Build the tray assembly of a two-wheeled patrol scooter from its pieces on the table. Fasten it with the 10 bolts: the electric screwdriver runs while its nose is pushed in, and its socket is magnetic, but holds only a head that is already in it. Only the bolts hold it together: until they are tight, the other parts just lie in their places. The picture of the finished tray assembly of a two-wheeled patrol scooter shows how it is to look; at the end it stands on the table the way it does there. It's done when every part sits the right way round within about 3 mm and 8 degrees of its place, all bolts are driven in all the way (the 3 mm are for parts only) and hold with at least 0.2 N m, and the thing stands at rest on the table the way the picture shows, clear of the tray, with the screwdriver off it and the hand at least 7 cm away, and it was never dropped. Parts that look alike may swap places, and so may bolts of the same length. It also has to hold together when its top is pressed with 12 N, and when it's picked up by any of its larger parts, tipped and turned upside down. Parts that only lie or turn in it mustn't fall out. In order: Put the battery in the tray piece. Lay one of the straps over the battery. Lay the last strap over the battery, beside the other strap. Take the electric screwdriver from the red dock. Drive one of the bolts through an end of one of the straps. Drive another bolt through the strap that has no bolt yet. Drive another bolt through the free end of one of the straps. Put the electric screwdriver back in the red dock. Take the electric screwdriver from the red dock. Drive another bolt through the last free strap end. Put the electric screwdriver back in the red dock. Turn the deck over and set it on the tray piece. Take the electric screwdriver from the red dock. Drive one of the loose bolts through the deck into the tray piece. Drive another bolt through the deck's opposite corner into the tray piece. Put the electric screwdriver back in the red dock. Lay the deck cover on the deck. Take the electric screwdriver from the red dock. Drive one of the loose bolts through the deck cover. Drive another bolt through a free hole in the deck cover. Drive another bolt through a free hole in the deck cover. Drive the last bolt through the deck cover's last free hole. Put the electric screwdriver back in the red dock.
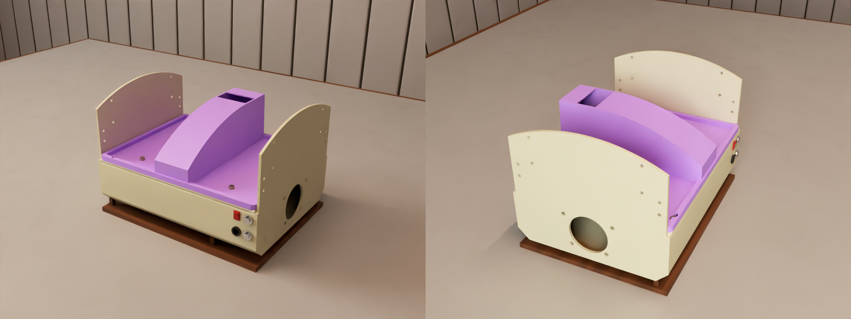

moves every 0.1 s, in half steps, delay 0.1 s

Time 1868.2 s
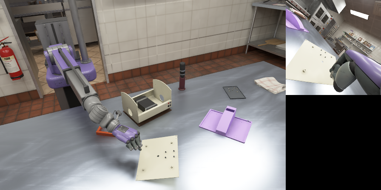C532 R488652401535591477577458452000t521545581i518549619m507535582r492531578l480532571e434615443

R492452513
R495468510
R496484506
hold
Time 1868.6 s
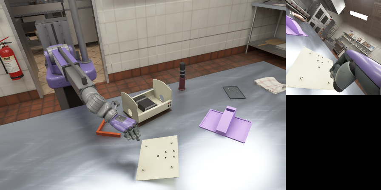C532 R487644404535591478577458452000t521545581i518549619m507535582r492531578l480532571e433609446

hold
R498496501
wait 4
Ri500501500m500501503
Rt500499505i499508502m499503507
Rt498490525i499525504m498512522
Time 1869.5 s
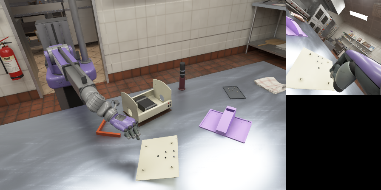C532 R487644403535591478577458452000t521545582i518552620m506536584r492531578l480532571e433609445

Rt495466539i503542502m497539537l501500500
Rt494449534i503543498m496556533
Rt496458517i505528496m500550518l502500500
Ri504514497m503529504
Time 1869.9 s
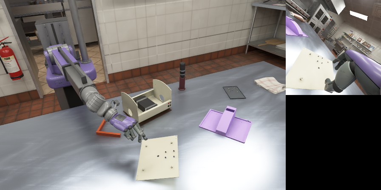C532 R487644403535591478577458452078t515500623i521598621m503588624r492531578l481532571e433609445

Rt500490499m504517499
hold
hold
hold
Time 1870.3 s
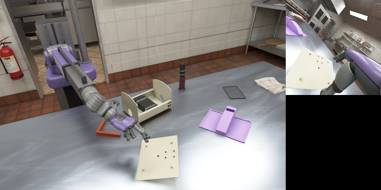C532 R487644403535591478577458452093t515491622i523603619m507605623r492531578l482532571e433609445

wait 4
R494496500501500502500t500503500i500498501m500497500
R484496497498498507500t500506500i500495502m500494500
R472496493497494516500t500509500i500492502m500491500
R453496486492488526500t500510500i500491502m500489500
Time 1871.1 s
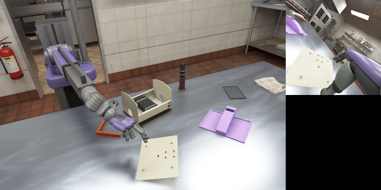C532 R485644403531592477580462454088t515496622i523598621m507599623r492531578l482532571e432608444

R439496481491484535500t500511500i500490502m500489500
R434498480490482539500t500511500i500492502m500489500
R439498481490484539500t499510500i500492501m500489500
R451498485491488530500t499508500i500491500m500489500
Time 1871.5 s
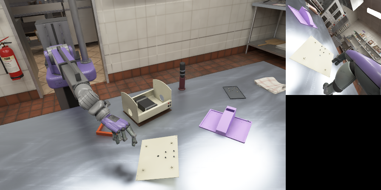C532 R474644399513596474591478464065t515508622i523588623m507587623r492531578l482532571e429603440

R466498493494492521500t500506500i500490500m500489500
R482496498t500505500i500490500m500489500
Rt500505500i500489500m500490500
Rt500506500m500495500
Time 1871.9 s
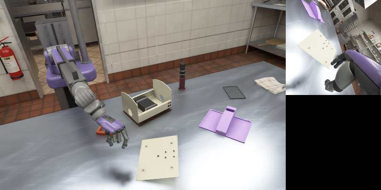C532 R468644397502596471595489469041t515517622i523574623m507571623r492531578l482532571e427599438

Rt500507500m500497500
Rt500507500i500497500
Rt500499500i500497500m500498500
Rt501505498i500494499m500495499r500500498l501500498
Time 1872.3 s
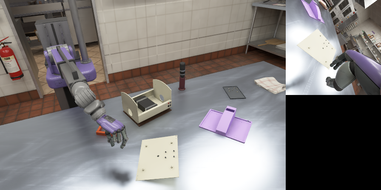C532 R468644397502596471595489469030t515523622i523569623m506568623r492531578l482532571e427599438

Rt501513496i500492499m499492498r500499496l502499496
Rt501516495i499492498m499492497r500499496
Rt501511497r500499496l502499496 B500505500
Rt499493503i501507501m501507502r499501502l500501502 B500512500
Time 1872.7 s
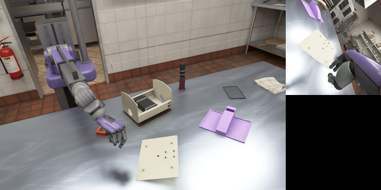C532 R468644397502596471594489469008t516537618i522559621m506560620r492530575l483531567e428599438

Rl500501502 B501520500
B501528500
Rr500500501l500501502 B501536500
Rl500501502 B502542500
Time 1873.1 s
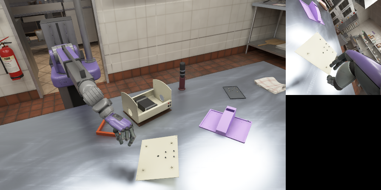C532 R479644401502596471594489469026t515527622i524568623m507568623r491532578l482532569e439599442

B502549500
B502554500
Rl500500501 B502559500
B502564500
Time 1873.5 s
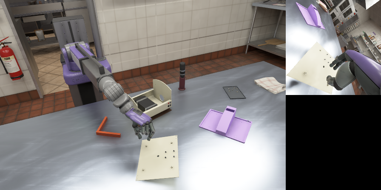C532 R502644408502596471594489469027t515527622i524568623m507568623r491531578l482532570e461599449

B503568499
B503569499
B502569500
B502570500
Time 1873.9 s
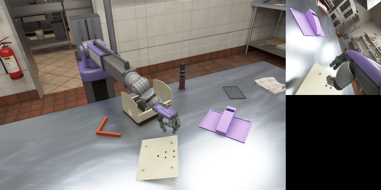C532 R530644417502596471594489469027t515527622i524568623m507568623r491531578l482532570e490599458

B503571500
B503568500
B502564500
B502562500
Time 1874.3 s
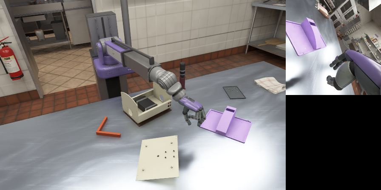C532 R559644426502596471594489469027t515527622i524568623m507568623r491531578l482532570e518599467

B502557500
B502553500
B502547500
B502540500
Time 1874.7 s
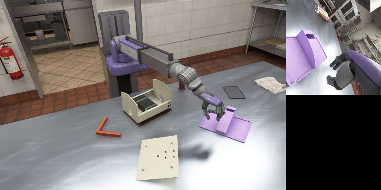C532 R581644433502596471594489469027t515527622i524568623m507568623r491531578l482532570e541599474

B501533500
B501525500
B501517500
B500509500
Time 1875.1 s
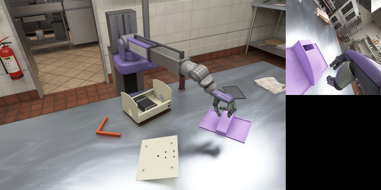C532 R592644436502596471594489469027t515527622i524568623m507568623r491531578l482532570e551599477

hold
hold
hold
hold
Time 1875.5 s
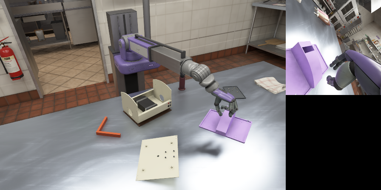C532 R593644437502596471594489469027t515527622i524568623m507568623r491531578l482532570e552599478

hold
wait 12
R496498499
R484498497498496507500
R470498493495492516500
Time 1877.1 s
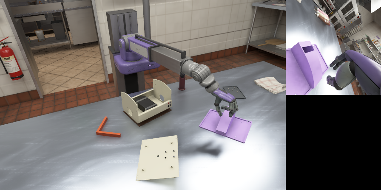C532 R593644436502596471595489469027t515527622i524568623m507568623r491531578l482532570e552599477

R449498488491488530500
R432498481489484542500
R416500476486478551500
R406502473485476556500
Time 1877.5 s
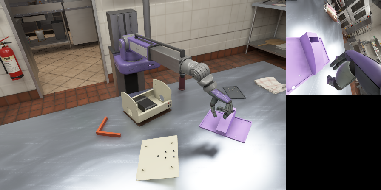C532 R581644433483592464597509479027t515527622i524568623m507568623r491531578l482532570e550595475

R404504473484476558500
R405504475485476560500
R404504473485476560500
R404506473484476558500
